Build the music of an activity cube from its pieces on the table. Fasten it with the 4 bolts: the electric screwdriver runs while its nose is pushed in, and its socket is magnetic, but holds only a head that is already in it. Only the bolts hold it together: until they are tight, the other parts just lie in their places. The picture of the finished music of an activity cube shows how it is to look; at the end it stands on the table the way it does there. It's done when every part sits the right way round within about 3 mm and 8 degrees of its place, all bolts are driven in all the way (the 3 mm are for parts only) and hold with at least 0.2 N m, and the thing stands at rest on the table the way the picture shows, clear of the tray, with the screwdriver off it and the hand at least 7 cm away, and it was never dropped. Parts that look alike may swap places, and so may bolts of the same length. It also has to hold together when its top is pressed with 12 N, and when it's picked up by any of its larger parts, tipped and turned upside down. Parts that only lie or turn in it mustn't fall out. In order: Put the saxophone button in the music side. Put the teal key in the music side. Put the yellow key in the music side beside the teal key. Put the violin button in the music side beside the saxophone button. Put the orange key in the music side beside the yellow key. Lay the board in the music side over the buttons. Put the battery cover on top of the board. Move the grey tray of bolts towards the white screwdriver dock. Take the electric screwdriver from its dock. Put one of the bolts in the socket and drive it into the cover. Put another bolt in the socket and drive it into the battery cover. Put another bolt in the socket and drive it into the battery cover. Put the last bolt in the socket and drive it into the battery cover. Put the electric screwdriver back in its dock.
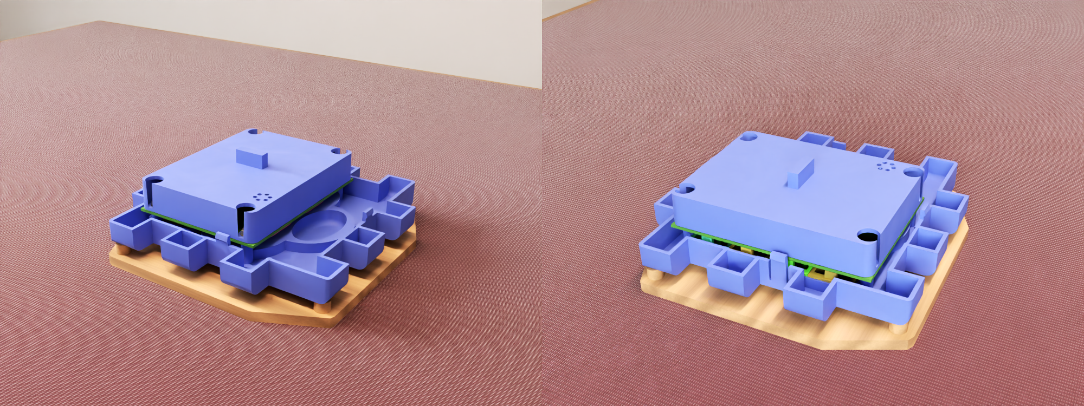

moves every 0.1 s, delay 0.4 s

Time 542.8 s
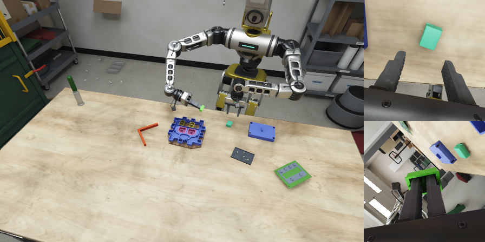C545 R530707484587531461497582557009e489657570 L575725489501600500410501543052e645668476

hold
hold
hold
hold
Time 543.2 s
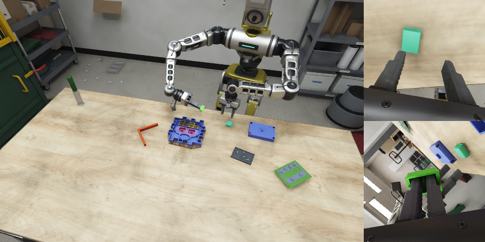C545 R530707484587530461497582557009e489657570 L571727490500600500415500553052e642669477

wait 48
L501501499
L505506495501498500500
L510512490501497499500
L511520489500497499500
L508525491500497500500
L505526495
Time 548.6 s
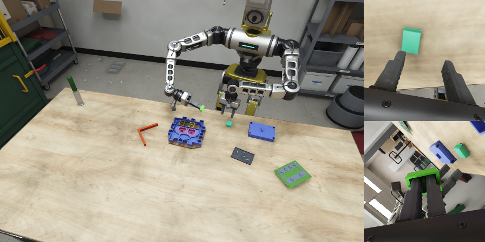C545 R530707484587530461497582557009e489657570 L571727489500600500415500552052e642669476

L503523498
L501516500
L499508500500500500500
L499503501
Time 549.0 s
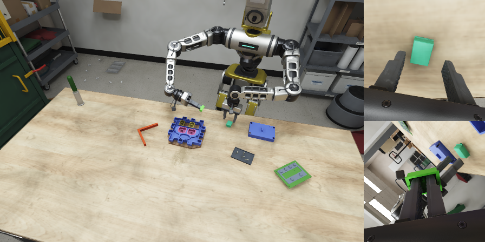C545 R530707484587530461497582557009e489657570 L575735485501600501412500548052e646672477

hold
L500500500
L500500500500500500460
L500500500500500500460
